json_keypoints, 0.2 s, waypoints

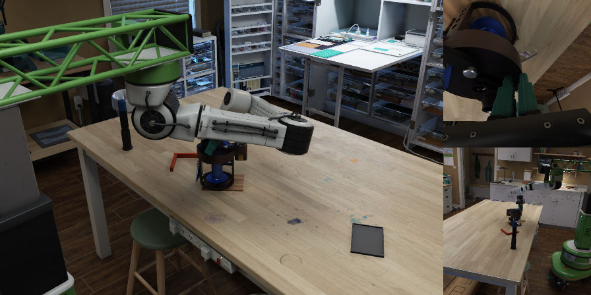R 669 157 169, -18 41 -89, -91 -41 0, 11. Base. Camera -337 -894 896, 64 63 -44, 69 -72 -2
{"arm": {"points": [691.0, 107.2, 275.6, 682.9, 163.3, 168.7, 654.9, 150.7, 168.6]}, "base": [0.0, 0.0, 0.000]}

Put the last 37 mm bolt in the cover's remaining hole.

{"arm": {"points": [690.9, 107.3, 275.5, 689.7, 166.4, 168.6, 648.0, 147.6, 168.4]}, "base": [0.0, -0.1, 0.000]}
